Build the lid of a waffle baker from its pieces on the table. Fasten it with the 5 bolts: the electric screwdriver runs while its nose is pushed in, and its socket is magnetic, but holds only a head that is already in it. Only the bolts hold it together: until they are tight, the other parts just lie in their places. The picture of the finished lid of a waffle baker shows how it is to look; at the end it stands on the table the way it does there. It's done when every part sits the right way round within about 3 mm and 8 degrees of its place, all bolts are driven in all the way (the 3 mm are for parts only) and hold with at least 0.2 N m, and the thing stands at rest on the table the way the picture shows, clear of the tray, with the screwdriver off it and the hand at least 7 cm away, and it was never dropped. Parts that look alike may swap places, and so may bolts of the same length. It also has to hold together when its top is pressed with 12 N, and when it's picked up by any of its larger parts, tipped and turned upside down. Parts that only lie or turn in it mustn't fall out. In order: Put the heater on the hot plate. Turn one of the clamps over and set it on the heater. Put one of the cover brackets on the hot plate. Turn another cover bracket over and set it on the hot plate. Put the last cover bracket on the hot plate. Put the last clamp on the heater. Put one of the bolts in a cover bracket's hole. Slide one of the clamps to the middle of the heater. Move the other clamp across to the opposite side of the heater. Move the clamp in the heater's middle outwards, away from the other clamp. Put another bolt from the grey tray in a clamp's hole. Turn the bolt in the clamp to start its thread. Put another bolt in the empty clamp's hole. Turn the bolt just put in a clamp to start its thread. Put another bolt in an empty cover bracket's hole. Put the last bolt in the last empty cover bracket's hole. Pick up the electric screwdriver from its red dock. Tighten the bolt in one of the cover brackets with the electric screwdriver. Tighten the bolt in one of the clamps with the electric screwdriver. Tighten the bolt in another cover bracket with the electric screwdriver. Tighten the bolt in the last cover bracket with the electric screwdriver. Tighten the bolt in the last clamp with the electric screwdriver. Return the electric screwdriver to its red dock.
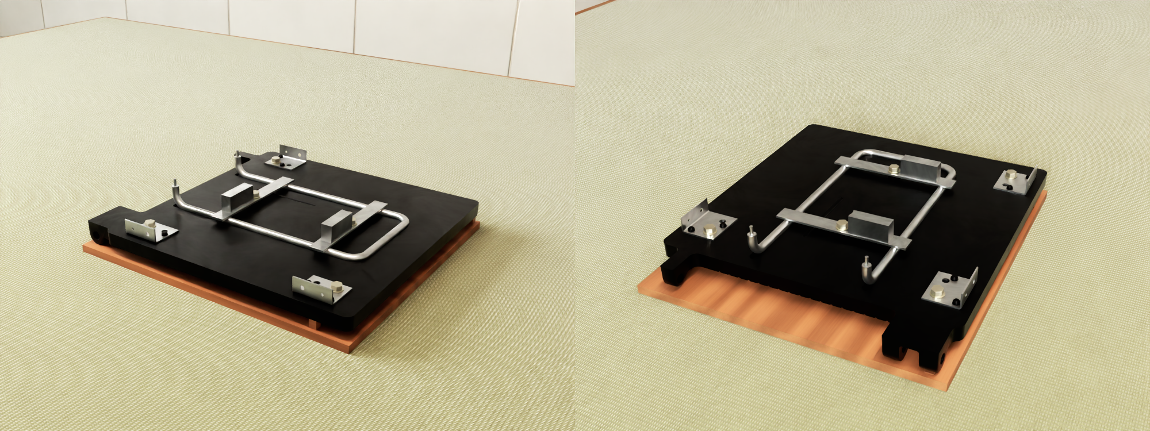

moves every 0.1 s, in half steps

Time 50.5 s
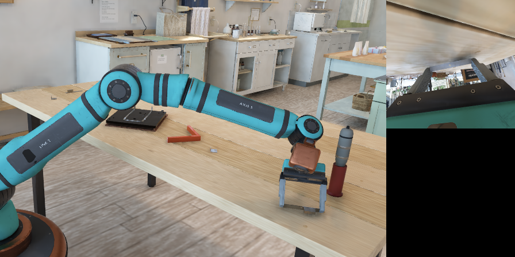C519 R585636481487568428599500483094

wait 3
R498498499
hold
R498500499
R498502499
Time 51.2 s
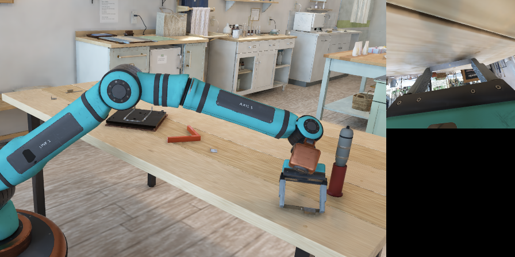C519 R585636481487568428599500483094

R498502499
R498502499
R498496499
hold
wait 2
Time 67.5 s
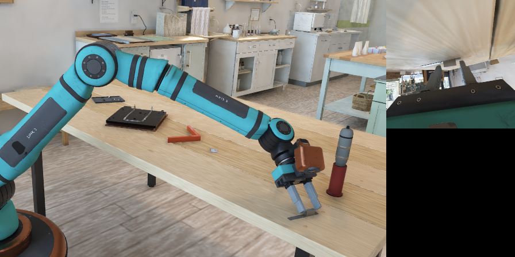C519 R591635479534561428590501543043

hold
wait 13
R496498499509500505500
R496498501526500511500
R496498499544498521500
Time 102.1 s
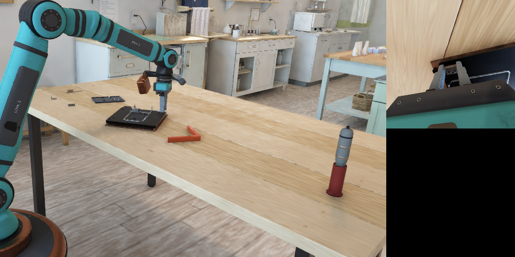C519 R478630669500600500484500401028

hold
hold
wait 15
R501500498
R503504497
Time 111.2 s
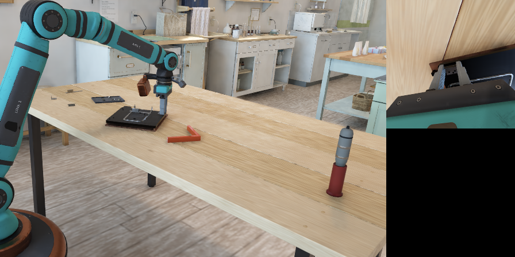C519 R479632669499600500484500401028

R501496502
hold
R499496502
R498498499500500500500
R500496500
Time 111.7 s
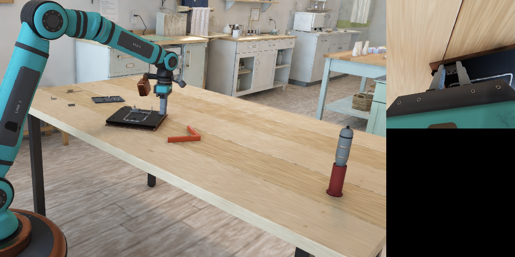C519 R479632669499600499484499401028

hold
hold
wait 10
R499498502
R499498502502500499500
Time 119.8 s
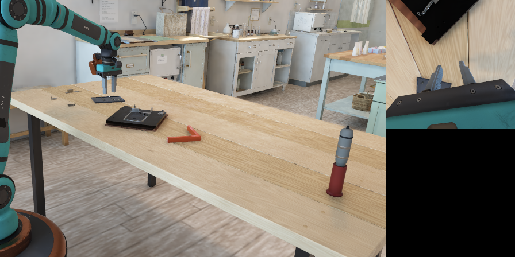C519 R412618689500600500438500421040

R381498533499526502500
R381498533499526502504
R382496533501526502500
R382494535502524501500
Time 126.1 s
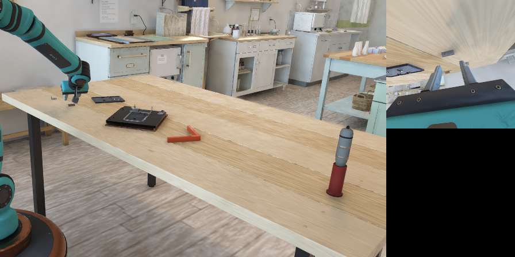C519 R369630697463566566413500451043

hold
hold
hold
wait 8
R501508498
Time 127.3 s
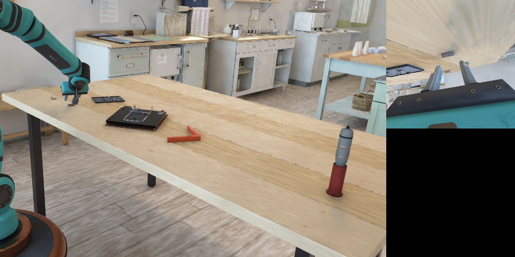C519 R368630697463565566413500451043

R501522498
R501528498
R501526498
R502514499
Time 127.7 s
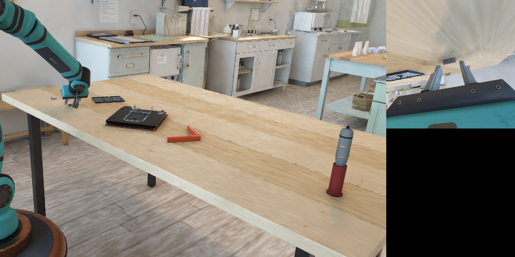C519 R369635697463565566413500451043

hold
R501500498
R499498498500500500497
R499498498500498500508
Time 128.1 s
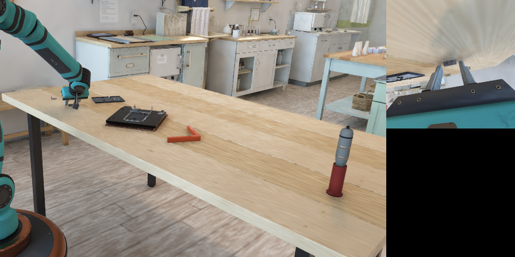C519 R369636697463565566413500451040

R500498500500498500497
hold
R501496498500500500497
hold
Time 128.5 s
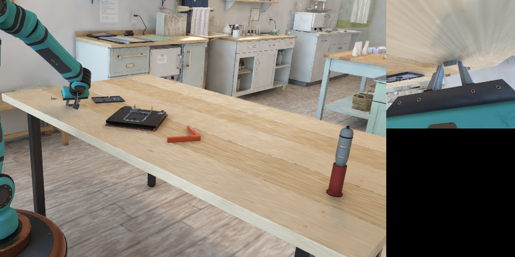C519 R369636697462565566413500450035

R499496498500500500497
hold
R501498498500500500497
hold
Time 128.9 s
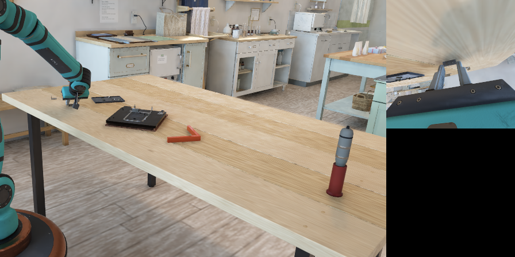C519 R369636697463565566413500450029

R501498498500500500497
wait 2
R501498498502500501496
R501498498502500501508
hold
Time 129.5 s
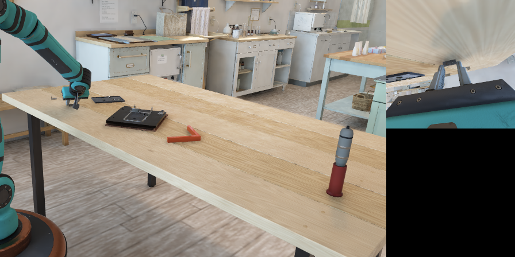C519 R369636697462565566413500450029

hold
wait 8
R498496499495500496500
R496492501479500488500
R493486502464500479500
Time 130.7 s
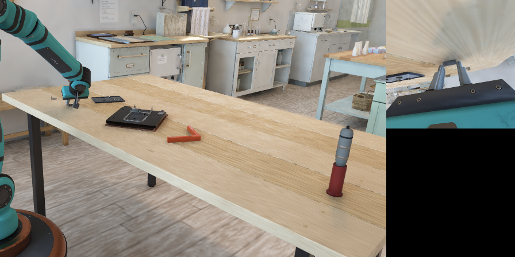C519 R369636697463568563413500450029

R495484505454500472500
R496484505449502469500
R498488506445500466500
R498490506441500465500
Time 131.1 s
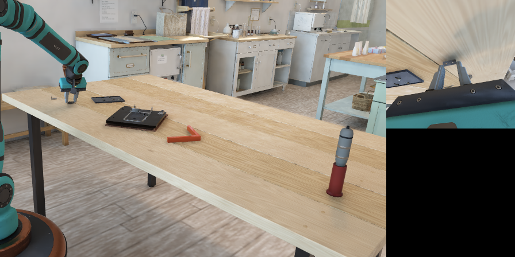C519 R367634699477589540413500450029

R498492508438500464500
R495494509436502463500
R495496509436502461500
R493496509436500461500
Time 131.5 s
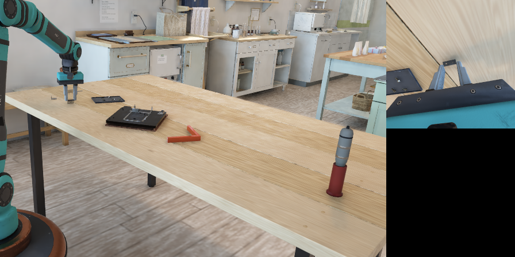C519 R367633700499600503413500451029

R494498507436500463500
R494500507437500466500
R495504505449500473500
R495506505468500482500
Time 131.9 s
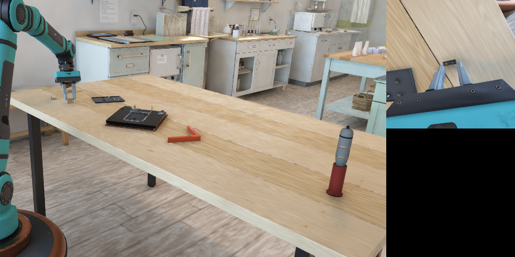C519 R366633702519593468413501451029

R494508507491500495500
R493508509510500507500
R490508512525500515500
R490508512536500521500
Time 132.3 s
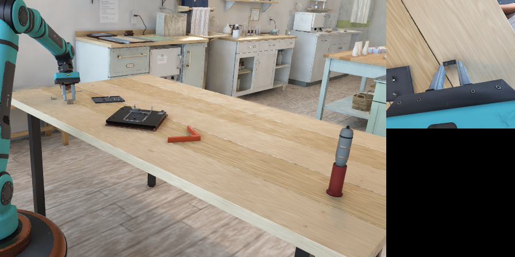C519 R365635704518593468413500451029

R490512512541500524500
R493516510543500525500
R494516507539500524500
R496512505532500518514
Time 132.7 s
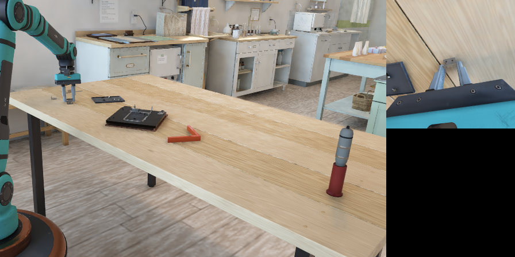C519 R364637707506599491413501451029

R497506503521500512500
hold
hold
hold
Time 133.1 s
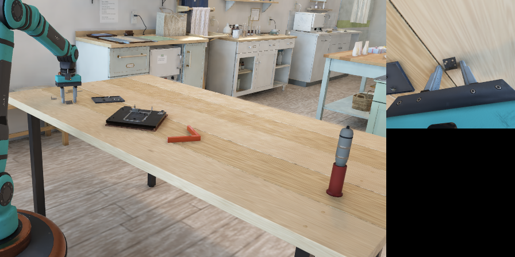C519 R363638707500600501413501451043

hold
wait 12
R501498498500500500497
R499498498500500500507
hold
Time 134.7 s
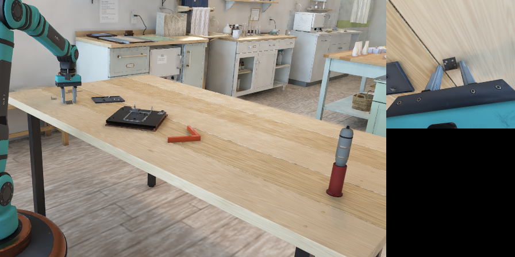C519 R363638707500600500413500451040

R498498499
R498500499
R500502500
R501504498
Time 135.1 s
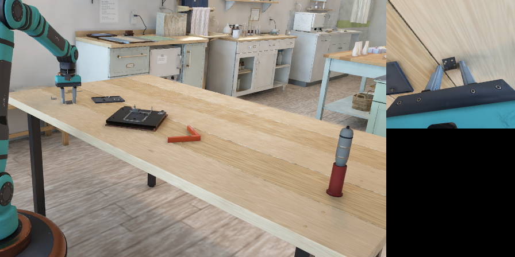C519 R363639707500600500413500451040

R501502498
R501496498
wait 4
R499498498
hold
R499496498
R501494498500498500496
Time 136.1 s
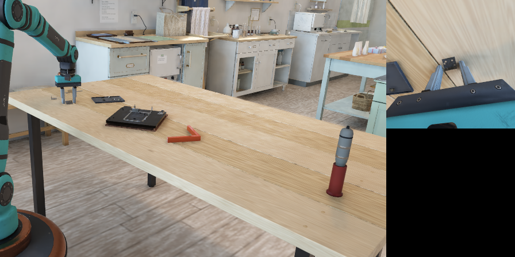C519 R363639708500600500413500451040

hold
R501496498500500500497
hold
R501496498500500500467
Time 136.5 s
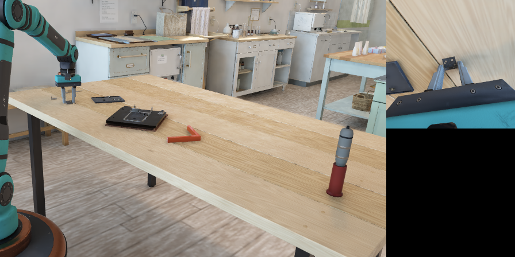C519 R363638708500600500413500450028

R501496498
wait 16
R501494498
R501486498
R501476496
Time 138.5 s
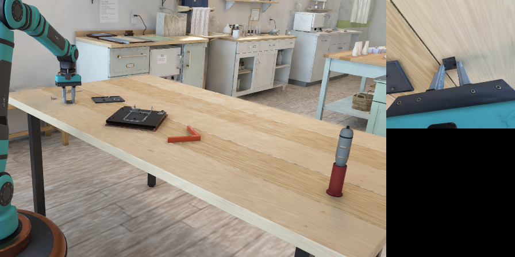C519 R363638708500600500413500450028

R504466493
R510456486500496500500
R525446472500490500500
R542444454500484500500
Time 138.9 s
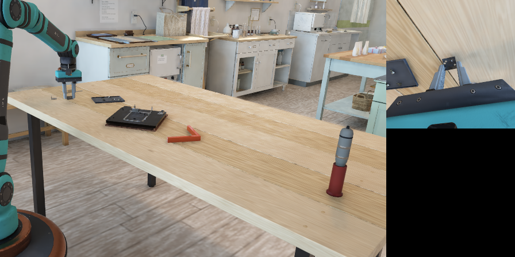C519 R365631706500600500415500448028

R560456434500476500500
R574472421500472500500
R580484415500468500500
R583488411500468500500
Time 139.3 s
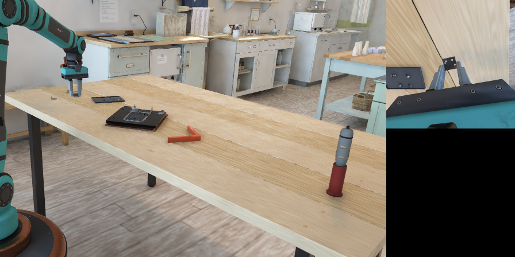C519 R376625693500600501424500435028

R582492409501466498500
R582492407499466498500
R582494407499466498500
R582494407498466499500
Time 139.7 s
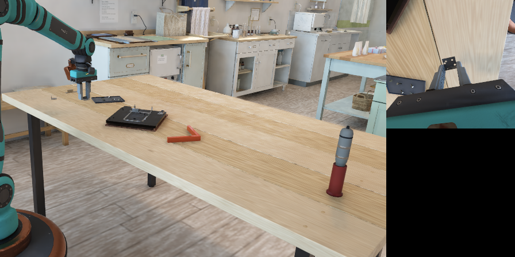C519 R389625679500600501437501422028

R584494409498468499500
R586494410500468500500
R588494411501468498500
R586496410501466498500
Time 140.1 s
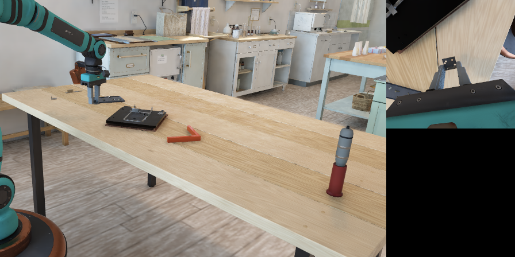C519 R405624662499600501456501410028

R583496411499466498500
R578498414498468499500
R572502423498472499500
R560512434499476498500
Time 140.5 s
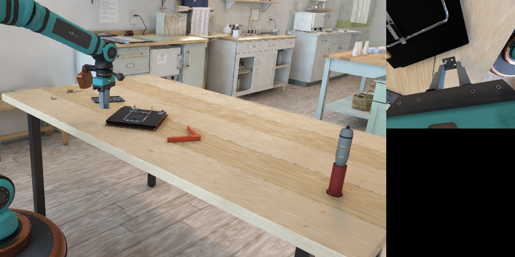C519 R419624647499600501475501403028

R543524450499482498500
R528532466499486498500
R516530482
R507524491
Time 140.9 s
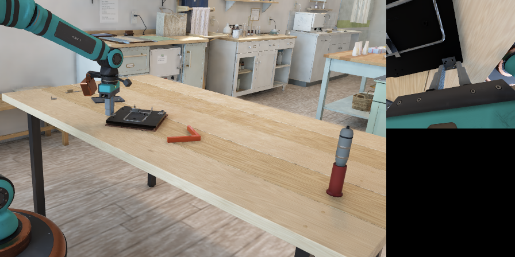C519 R426629640500600500484500401028

R501512496
hold
hold
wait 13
R498500499
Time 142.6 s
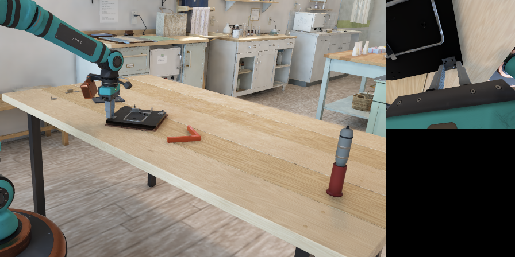C519 R426631640500600500484500401028

R498502499
R498504499
R499504498
hold
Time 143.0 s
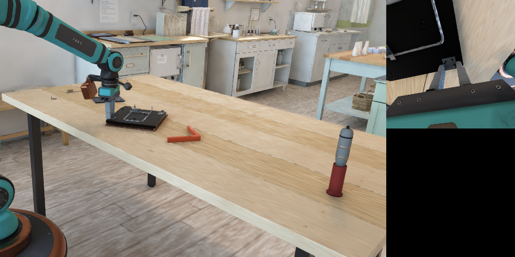C519 R426632640500600500484500401028

R499502498
R499502498
R500504500
R499506498
hold
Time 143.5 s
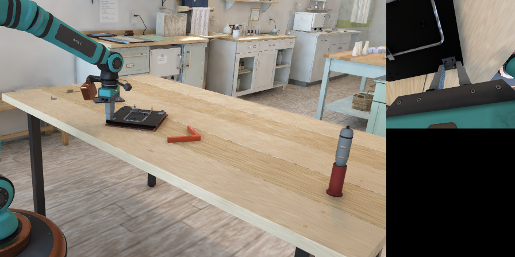C519 R426632640500600501484501401028

hold
R499502498
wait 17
R499504498
R499504498500498500514
R499504498500498500510
